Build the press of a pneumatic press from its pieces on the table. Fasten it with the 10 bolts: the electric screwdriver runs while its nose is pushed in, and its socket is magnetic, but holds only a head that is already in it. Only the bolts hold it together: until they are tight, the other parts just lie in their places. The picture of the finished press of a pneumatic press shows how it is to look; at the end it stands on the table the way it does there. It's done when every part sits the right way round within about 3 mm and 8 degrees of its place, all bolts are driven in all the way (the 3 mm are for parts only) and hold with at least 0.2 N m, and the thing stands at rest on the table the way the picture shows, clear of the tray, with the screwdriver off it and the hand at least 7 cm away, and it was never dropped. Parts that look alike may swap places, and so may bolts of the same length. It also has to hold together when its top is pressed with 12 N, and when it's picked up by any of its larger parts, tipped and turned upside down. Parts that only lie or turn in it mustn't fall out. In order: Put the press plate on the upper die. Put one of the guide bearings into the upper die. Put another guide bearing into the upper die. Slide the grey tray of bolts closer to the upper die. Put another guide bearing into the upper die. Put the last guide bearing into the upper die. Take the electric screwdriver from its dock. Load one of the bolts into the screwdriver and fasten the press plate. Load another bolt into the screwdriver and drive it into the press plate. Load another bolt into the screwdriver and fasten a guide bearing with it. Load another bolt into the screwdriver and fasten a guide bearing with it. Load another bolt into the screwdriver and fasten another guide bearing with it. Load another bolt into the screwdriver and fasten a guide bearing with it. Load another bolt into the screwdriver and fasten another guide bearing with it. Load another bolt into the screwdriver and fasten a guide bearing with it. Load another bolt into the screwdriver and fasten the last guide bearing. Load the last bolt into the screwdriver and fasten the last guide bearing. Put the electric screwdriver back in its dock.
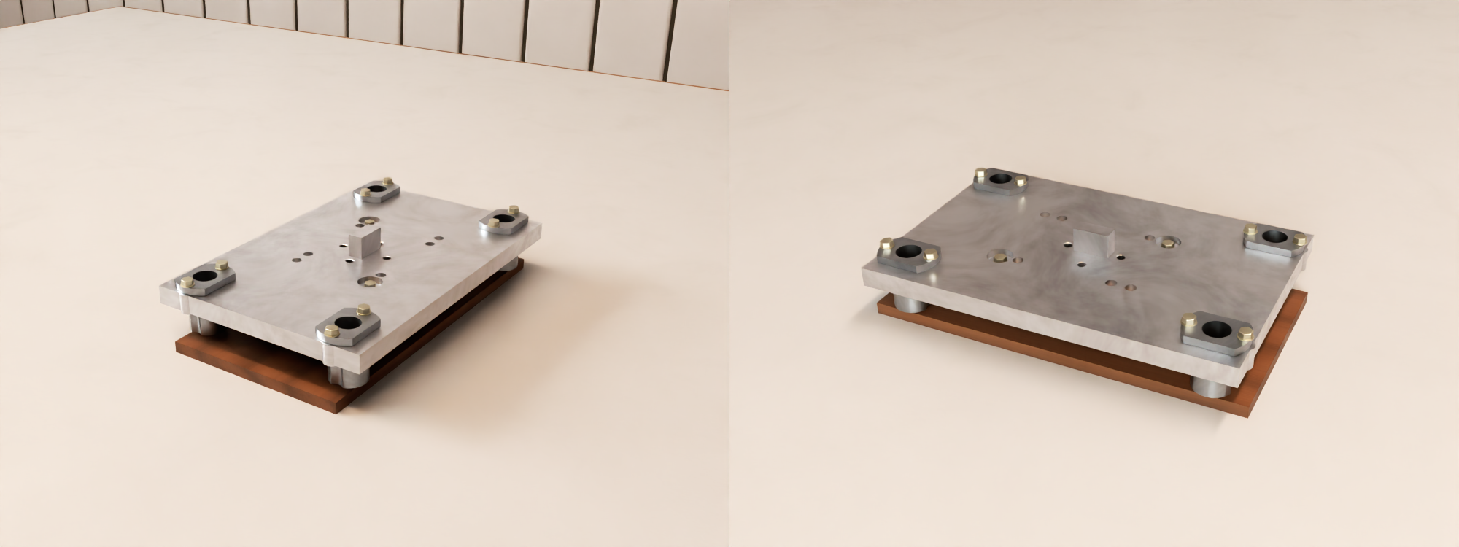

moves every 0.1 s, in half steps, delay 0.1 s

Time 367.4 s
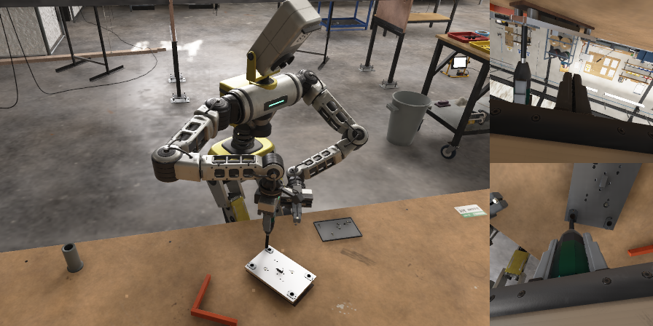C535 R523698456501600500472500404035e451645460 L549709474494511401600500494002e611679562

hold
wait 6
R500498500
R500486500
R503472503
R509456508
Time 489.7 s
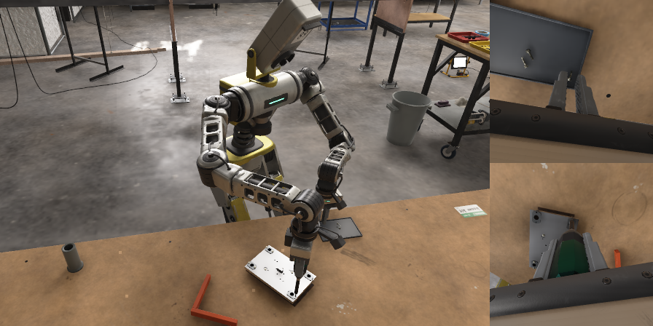C535 R542693411503600499472500404035e483644455 L572727490500600496402500478014e598685558

R500502500 L500518503
L500512500
R500500500 L500506500
L500500500500498500493
R501498502
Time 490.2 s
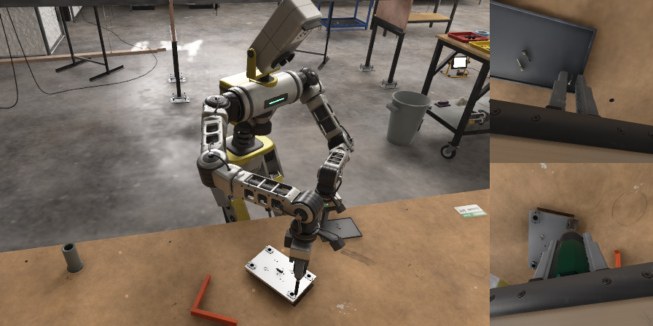C535 R542694411503600499472500404035e483644455 L572729490500600496402499478013e598686559

R501498502 L503504503502500499500
R501498502
R500498503 L504504502
R498498501 L510504502
R497498500 L514506504
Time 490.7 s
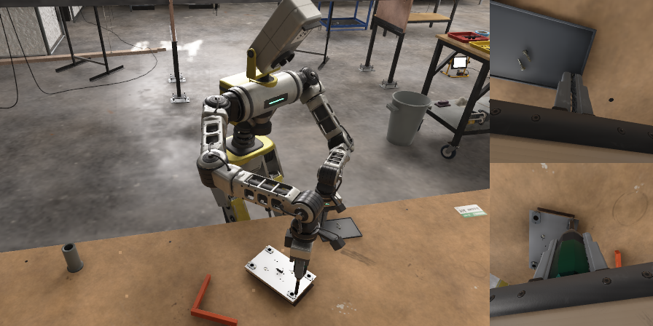C535 R542694411503600499472500404035e483644455 L573729490501600497402500478004e598686559

R497498497 L517506504
R499498498 L515506505
R501498502 L497500500500500500500
hold
hold
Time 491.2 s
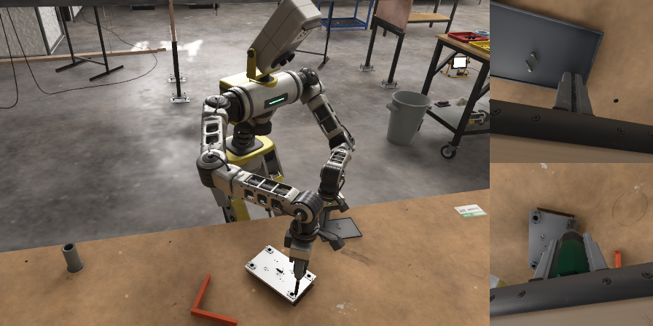C535 R542694411503600499472500404035e483644455 L574729490500600497402500478003e599686559

hold
hold
hold
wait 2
R500498500
R499500498
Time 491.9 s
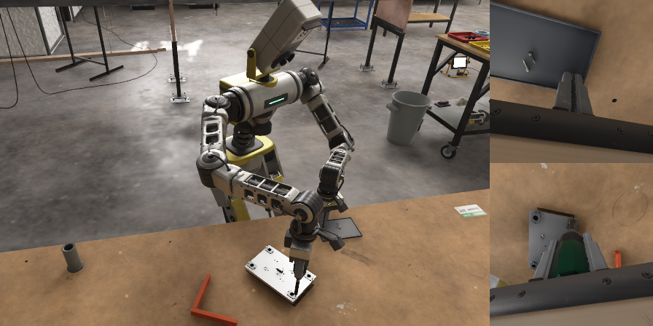C535 R542694411503600499472500404035e483644455 L574729490500600497402500478003e599686559

hold
hold
hold
hold
hold
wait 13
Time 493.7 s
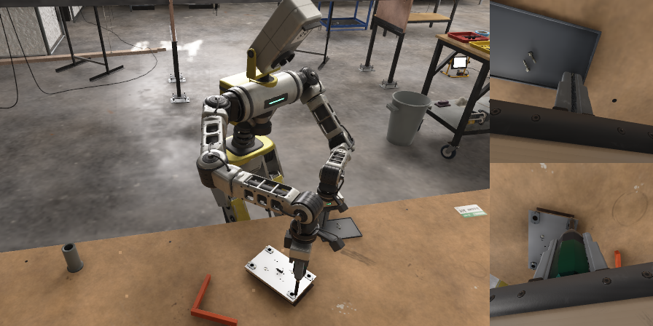C535 R542694411503600499472500404035e483644455 L574729490500600497402500478003e599686559

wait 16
L500500500500500500506
R500500500
R500502500
R501504502
R501504502
R501504502
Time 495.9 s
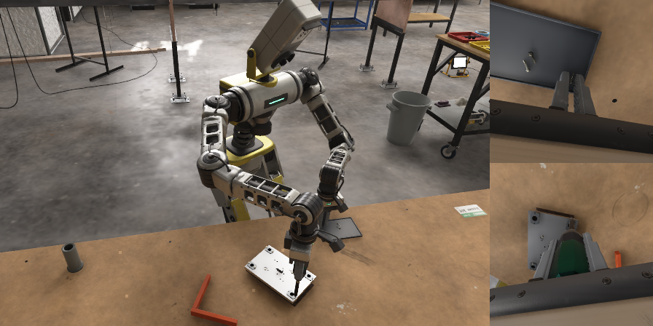C535 R542695411503600499471500404035e483645455 L574729490500600497402500478009e599686559

R500504500
R498504501
hold
hold
hold
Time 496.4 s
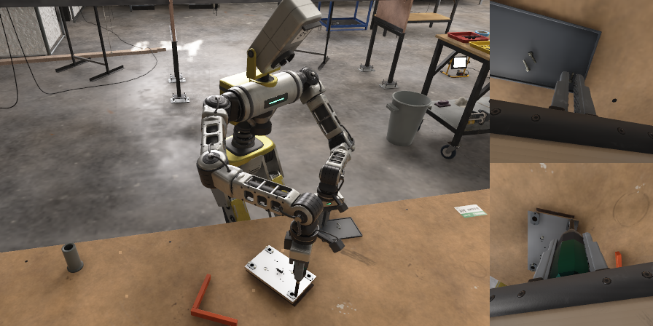C535 R542695411503600499472500404035e483645455 L574729490500600496402500478009e599686559

R499504498
R499506498
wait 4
R498506501
hold
hold
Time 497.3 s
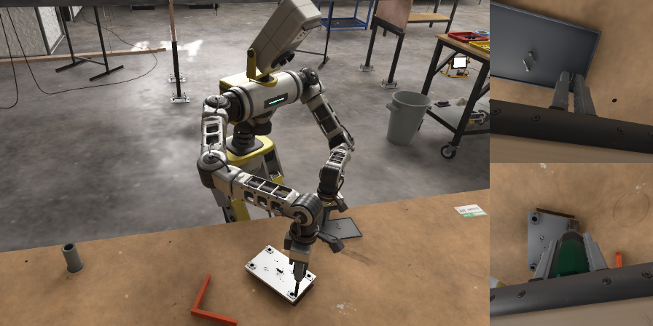C535 R542696411503600499472500404035e483645455 L574729491500600496402500478009e599686559

hold
hold
hold
R500508500
hold
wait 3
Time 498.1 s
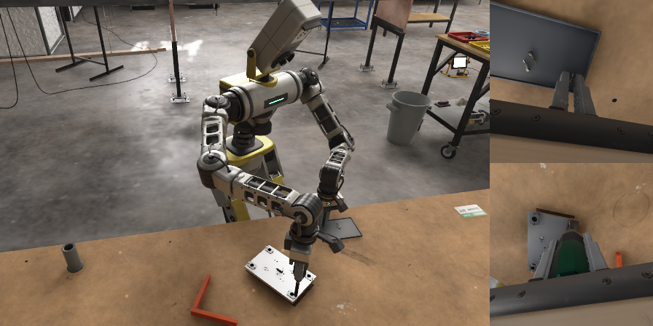C535 R542696411503600499472500404035e483645455 L574729491500600496402500478009e599686559

R497508500
hold
hold
hold
R500508500
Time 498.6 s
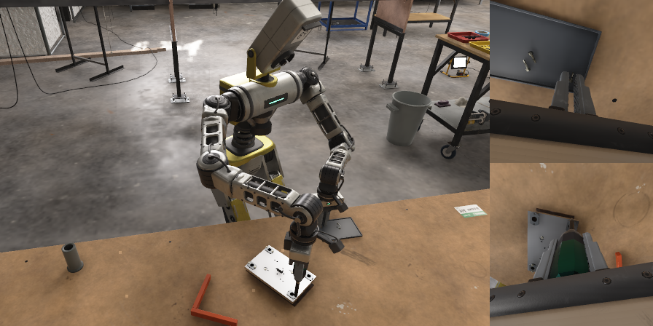C535 R542696411503600499472500404035e483645455 L574729491500600496402500478009e599686559

hold
hold
hold
hold
R498508501
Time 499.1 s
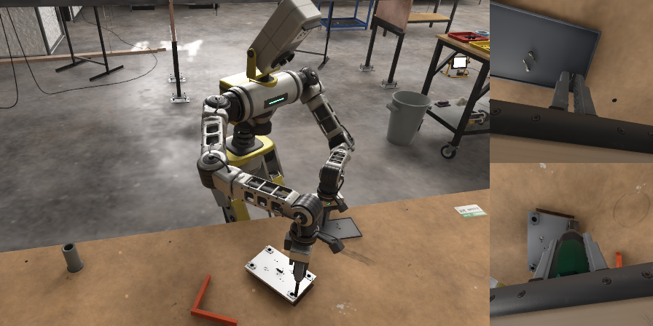C535 R542696411503600499472500404035e483645455 L574729491500600496402500478009e599686559

hold
hold
R497508500
hold
hold
